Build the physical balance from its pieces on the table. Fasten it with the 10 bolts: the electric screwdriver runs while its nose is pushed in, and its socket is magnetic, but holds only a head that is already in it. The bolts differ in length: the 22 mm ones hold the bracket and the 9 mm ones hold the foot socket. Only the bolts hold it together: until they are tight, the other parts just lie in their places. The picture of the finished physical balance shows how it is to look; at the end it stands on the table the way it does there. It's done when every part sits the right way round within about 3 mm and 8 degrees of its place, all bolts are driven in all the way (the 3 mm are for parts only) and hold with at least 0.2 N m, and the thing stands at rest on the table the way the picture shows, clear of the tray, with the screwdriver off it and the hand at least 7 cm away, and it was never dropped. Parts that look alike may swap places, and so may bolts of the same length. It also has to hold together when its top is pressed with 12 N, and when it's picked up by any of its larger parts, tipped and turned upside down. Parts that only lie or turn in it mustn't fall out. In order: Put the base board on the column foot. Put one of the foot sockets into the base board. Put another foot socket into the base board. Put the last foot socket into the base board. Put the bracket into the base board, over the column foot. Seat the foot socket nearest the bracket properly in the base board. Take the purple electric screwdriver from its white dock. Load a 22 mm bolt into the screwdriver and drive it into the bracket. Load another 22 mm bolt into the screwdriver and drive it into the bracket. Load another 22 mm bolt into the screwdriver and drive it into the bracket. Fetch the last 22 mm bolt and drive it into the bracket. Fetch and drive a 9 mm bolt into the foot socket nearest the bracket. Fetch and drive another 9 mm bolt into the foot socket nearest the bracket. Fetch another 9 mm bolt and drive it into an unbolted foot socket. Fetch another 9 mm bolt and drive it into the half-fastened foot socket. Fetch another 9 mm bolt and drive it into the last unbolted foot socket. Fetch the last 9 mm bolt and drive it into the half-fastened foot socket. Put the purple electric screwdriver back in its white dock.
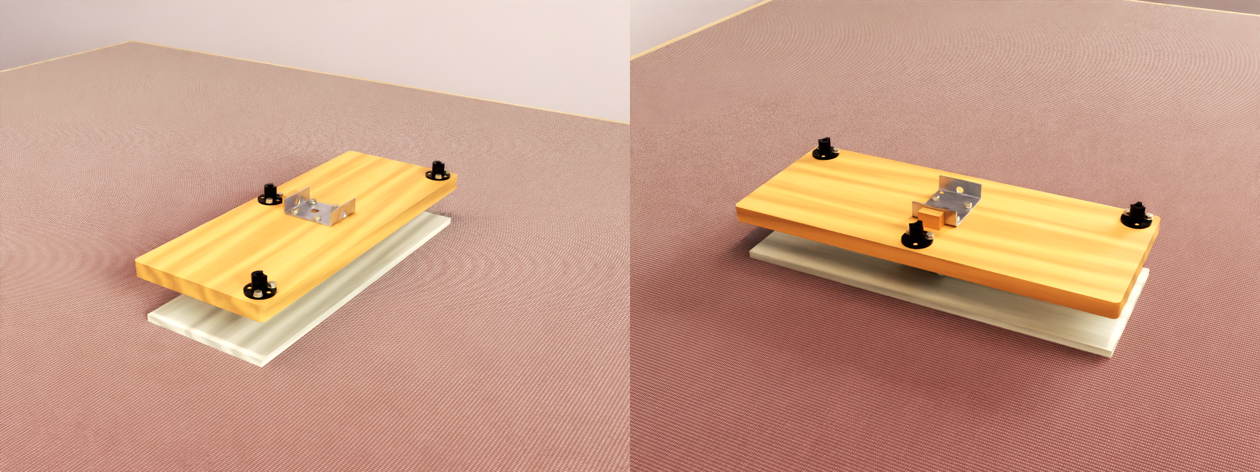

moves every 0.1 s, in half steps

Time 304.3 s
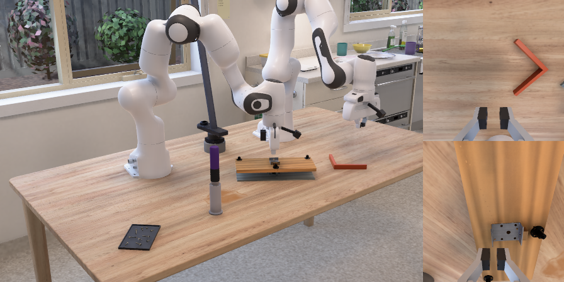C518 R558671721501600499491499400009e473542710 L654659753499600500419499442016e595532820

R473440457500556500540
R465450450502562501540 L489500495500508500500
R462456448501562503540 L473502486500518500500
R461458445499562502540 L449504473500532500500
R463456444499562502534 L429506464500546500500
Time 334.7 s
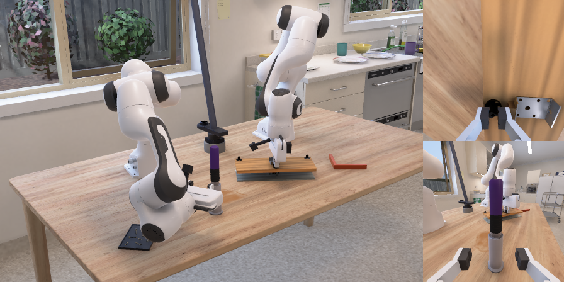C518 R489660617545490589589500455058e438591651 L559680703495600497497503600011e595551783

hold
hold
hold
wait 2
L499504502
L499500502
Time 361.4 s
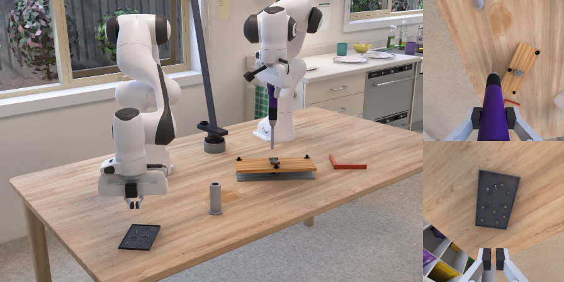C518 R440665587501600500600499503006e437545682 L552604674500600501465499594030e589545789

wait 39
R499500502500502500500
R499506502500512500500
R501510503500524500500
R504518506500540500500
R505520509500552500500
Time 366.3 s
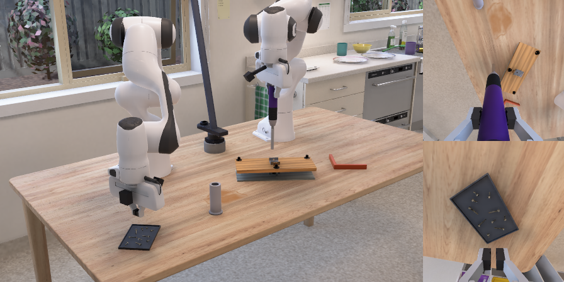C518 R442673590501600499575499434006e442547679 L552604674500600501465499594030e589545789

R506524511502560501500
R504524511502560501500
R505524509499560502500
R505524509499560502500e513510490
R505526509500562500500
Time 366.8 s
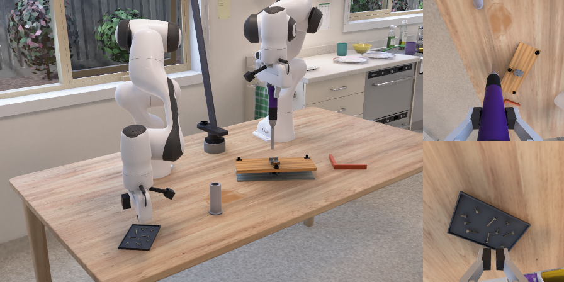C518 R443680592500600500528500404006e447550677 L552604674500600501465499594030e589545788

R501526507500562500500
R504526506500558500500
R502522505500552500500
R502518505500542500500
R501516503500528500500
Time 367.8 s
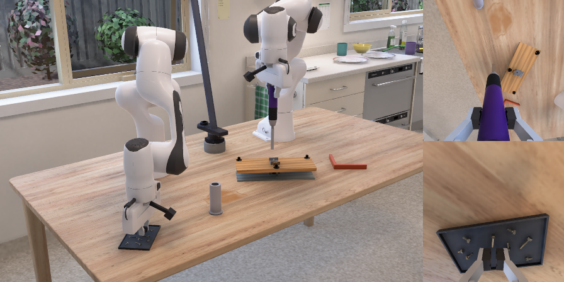C518 R444690594500600500471500404006e452556672 L552604674500600501465499594030e589545789

hold
hold
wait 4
R502506501500506500500
R502512501500512500500
R501514503500510500500
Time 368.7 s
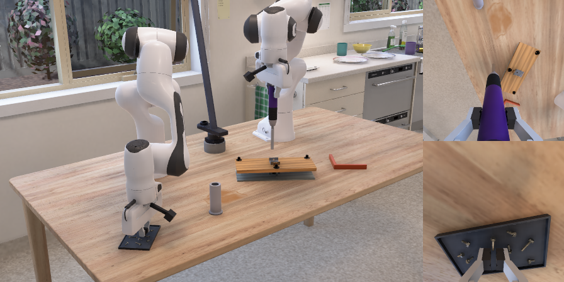C518 R444692594500600499466499406006e453556672 L552604674500600501465499594030e589545789

R500510500500506500500
R500506500
R500504500
R500502500
R500504500
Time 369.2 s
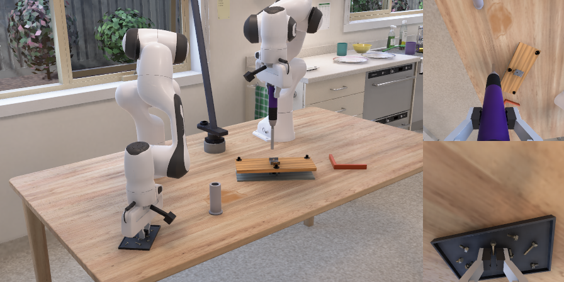C518 R444693594500600500464500407006e453557671 L552604674500600501465499594030e589545789

hold
R500502500
R502502501
hold
R499502502
R499502502
R499504502
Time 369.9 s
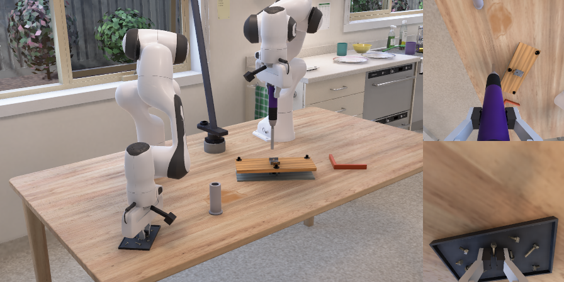C518 R444694594500600499464499407006e453558671 L552604674500600501465499594030e589545789

hold
R499506502
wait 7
R499504502
R499500502
hold
hold
hold
hold
hold
hold
R501500498
R499498497
hold
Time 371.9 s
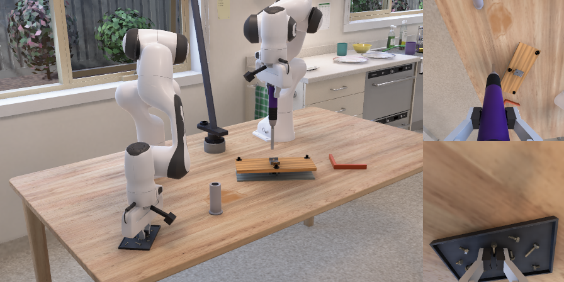C518 R444694594500600500464500407006e453558671 L552604674500600501465499594030e589545789

hold
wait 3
R500500500500500500494
hold
hold
hold
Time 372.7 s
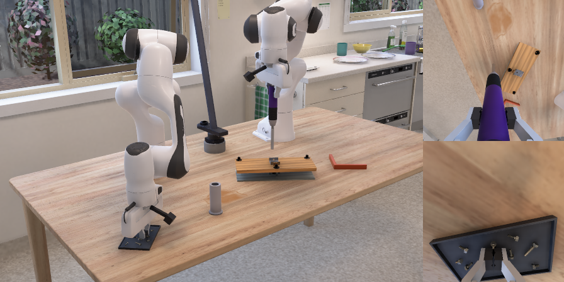C518 R444693594500600500464500407002e453558671 L552604674500600501465499594030e589545789

hold
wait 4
R500492500
R500484500
R501472498
R500470500
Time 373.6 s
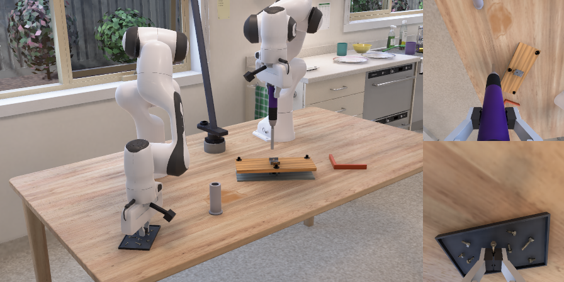C518 R444690594500600499464499407002e453556673 L552604674500600502465499594030e589545788

R500480500
hold
hold
hold
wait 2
R508492506501498498500
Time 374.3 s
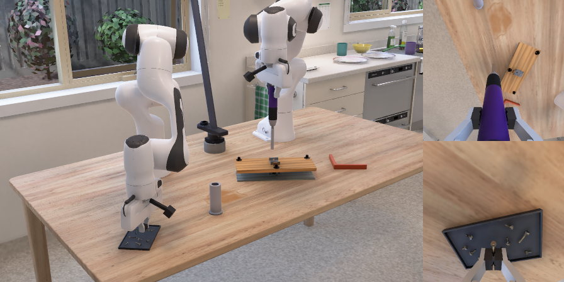C518 R444688594500600500464500407002e453554674 L552604674500600501465499594030e589545789

R518478514503496497500
R533460524506492492500
R546446534514486484500
R557438543517480477500
R565436546518478475500
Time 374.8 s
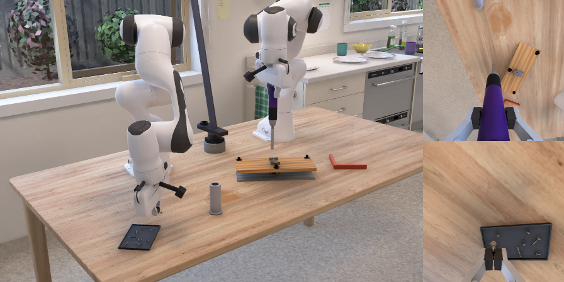C518 R455676603513599509477512403002e450546682 L552604674500600502465499594030e589545788

R571440551518478473500
R572442554518478473500
R572446554517478471500
R577448554516478470500
R577452554514480469500
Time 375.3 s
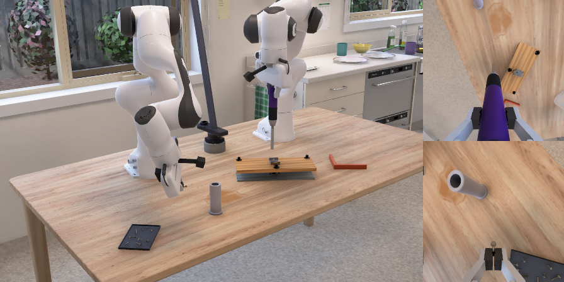C518 R475661617532591527502528404002e447539693 L552604674500600502465499594030e589545788

R574452555514480469500
R573456557515480467500
R575460557513482466500
R577466558511484465500
R581474560511484465500
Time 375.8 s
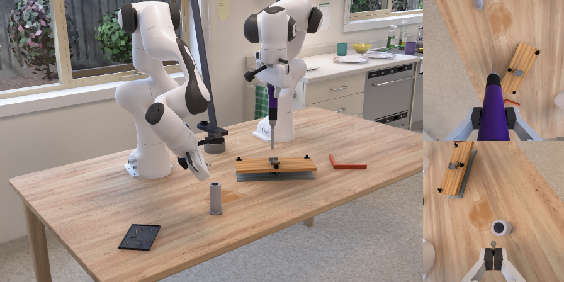C518 R495651632551575543527533410002e446536699 L552604674500600502465499594030e589545788

R582480563509484465500
R583484565509484465500
R583486565507486464500
R585490566507486464500
R583494563507488464500
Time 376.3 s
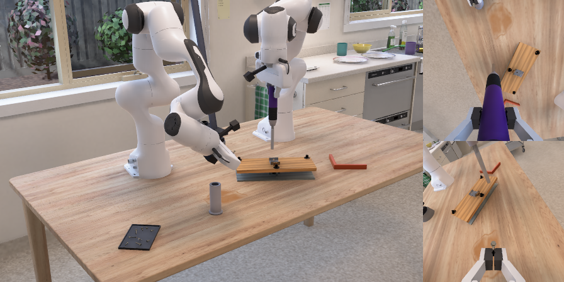C518 R517647649564553555549526417002e449536700 L552604674500600501465499594030e589545789

R583498563508490462500
R582504561506492461500
R582510561506492461500
R583512559505494463500
R583514559505494463500
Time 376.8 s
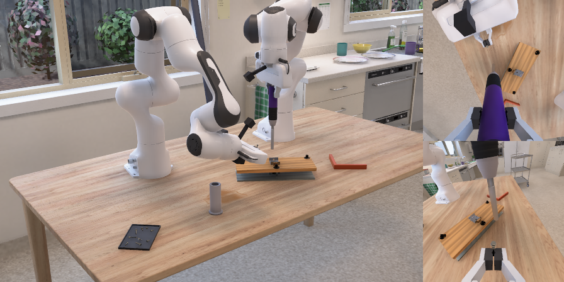C518 R539649665573527563563511423002e456541694 L552604674500600501465499594030e589545789

R572512554505496465500
R561510545504498471500
R544506533503500479500 L500494500500508500500
R529506524502500486500 L499490502500520500500
R515504511 L499484502500536500500
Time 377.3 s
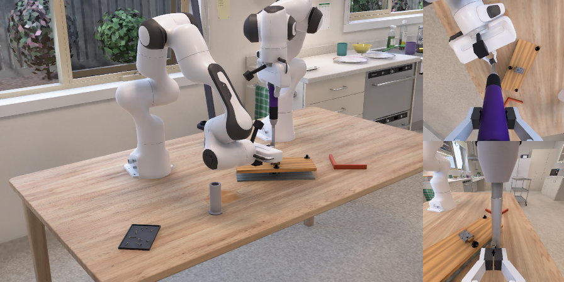C518 R551651674575510565565499424002e463547688 L552603675502600502474499597030e589545788

R507502505502500496500 L497478501499550502500
L498470499498560504500
L498468499498564504500
L498470499498564504500
L497472501499564502500
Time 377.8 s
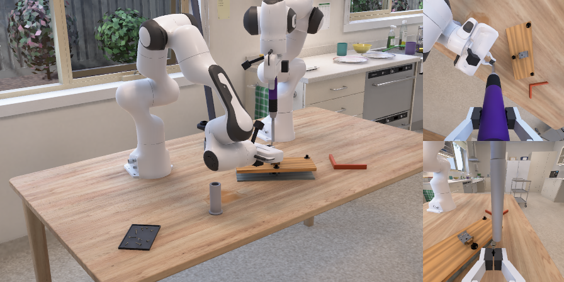C518 R552651675576509565565499424002e463547687 L552596675501600500531500595030e590545789

L502474501500562500500e513506495
L500476500501560498500
L500480500501548498500
L499482502500534500500
L499494502500518500500
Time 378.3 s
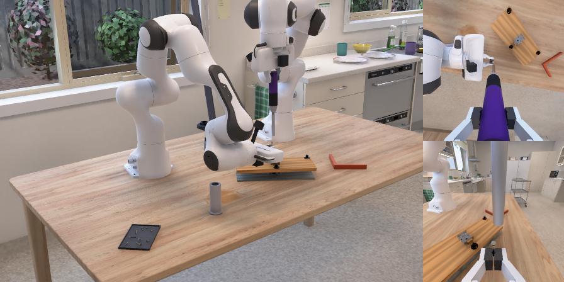C518 R552651675576509565565499424002e464547687 L552591675502600500569499572030e592546788

L500508500
L498514499
L500506500
hold
hold
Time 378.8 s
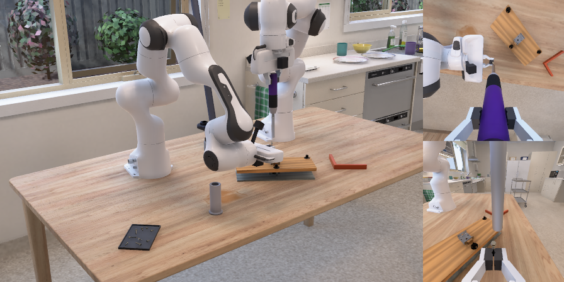C518 R552651675576509565565499424002e464547687 L552593675502600500570499572030e593546788

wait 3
L500500500
L497508501
L495516502
L495520502
L495518502
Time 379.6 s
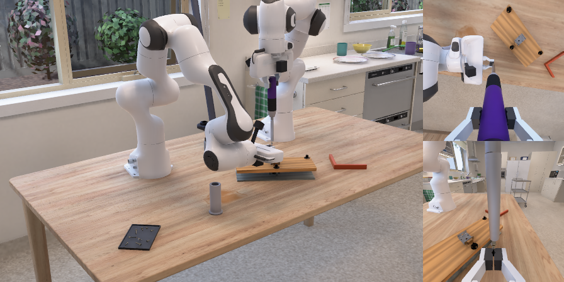C518 R552651675576509565565499424002e463547687 L551597675502600500570499572030e593546788

R500498500 L497512501
L500506500
L503502497
L504502495
L504500502
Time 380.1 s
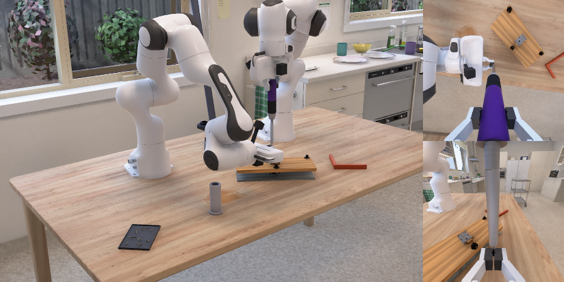C518 R552651674576509565565499424002e463547687 L551598675501600501570499572030e593547787

L500500509
L496500505
L493500495
L501500494
L507500499
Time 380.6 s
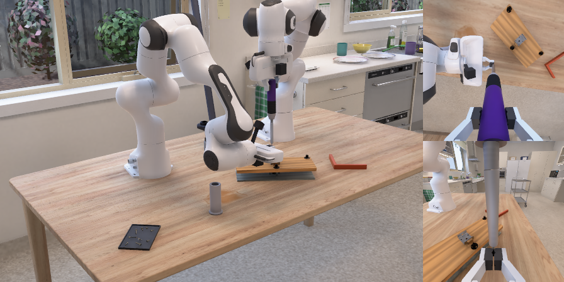C518 R552651675576509565565499424002e463547687 L551598675502600500570499572030e593546787

L503500503
L495500507
L494500499
L499500493
hold
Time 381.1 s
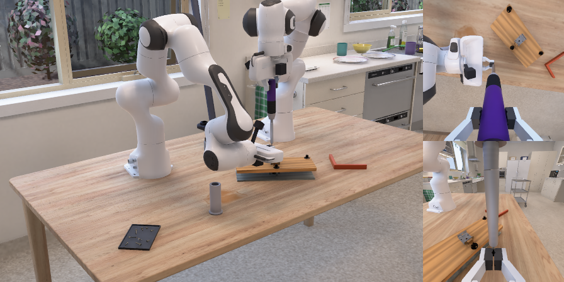C518 R552651674576509565565499424002e463547687 L550598675502600501570498572030e593546787

L502500501
L500500504
hold
hold
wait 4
L500500500500490500500
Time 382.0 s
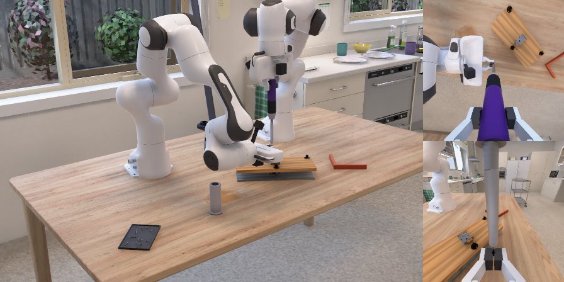C518 R552651675576509565565499424002e463547687 L551598676502600500570499572030e593546788

L500498500500450500500
L498498499499408502500
L498498499497390501500
L498498499497390501500
R502500501 L499496497499390502500
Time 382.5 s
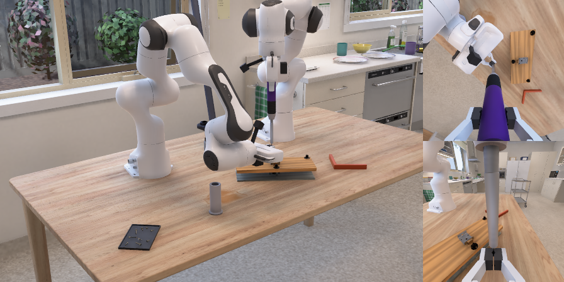C518 R552651675576509565565499424001e463547687 L550599675501600500510500600030e589544790

L501498498499390502500
L499498497497390501500
R500500500 L498498499497400501500
L499498497499440502500
hold
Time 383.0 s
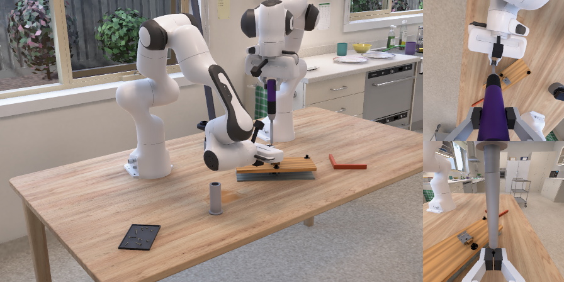C518 R552651675576509565565499424002e463547687 L550599675501600500422501562030e586544790

hold
hold
L500500500
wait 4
L502500501
L505500504
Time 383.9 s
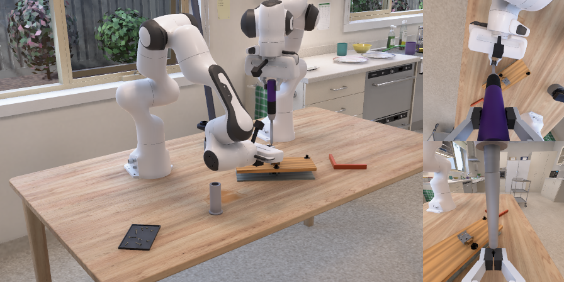C518 R552651675576509565565499424002e463547687 L550599675501600500422501563030e586543791

L507500505
L501500503
L492502499
L495500496
L504500495
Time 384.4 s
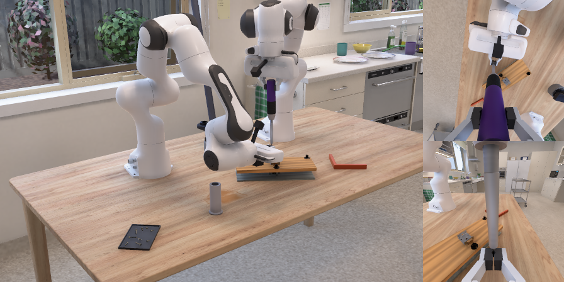C518 R552651675576509565565499424002e464547687 L550599675501600499422501563030e586543791

L509500500
L503500508
L496500505
L493500495
L501500492
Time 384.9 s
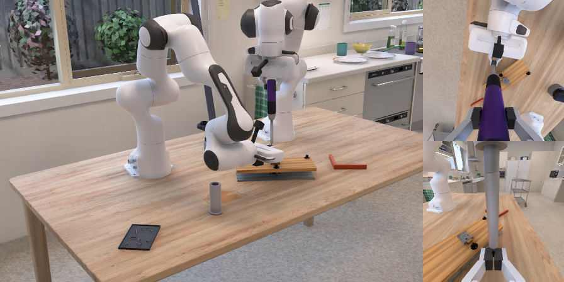C518 R552651675576509565565499424002e464547687 L550599675501600500422501563030e586543791

L510500498
L507500503
L499500502
hold
L496500498
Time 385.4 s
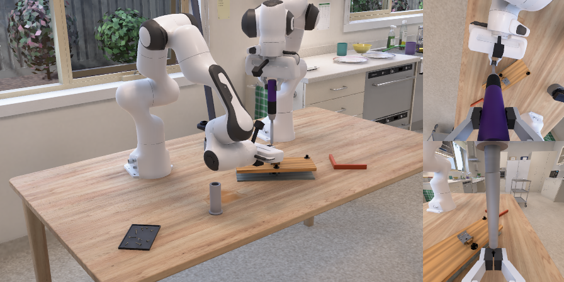C518 R552651675576509565565499424002e464547687 L551599675500600499422500563030e586543791

hold
L500500500
hold
hold
L502500501
L504500502
